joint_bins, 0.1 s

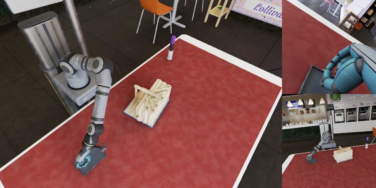R joints -19 66 -54 95 5 21 94, 498 -295 41, 22 -18 -96, -17 -98 14, 0, tips 15 34 90, 16 46 91, 5 36 58. Torso joints 516. Base. Camera 859 -283 946, -40 46 -79, 74 67 1

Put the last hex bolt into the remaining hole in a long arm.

123 117 127 135 123 127 119 1 128 128 128 128 128 128 128 128 128 128 128 128 128
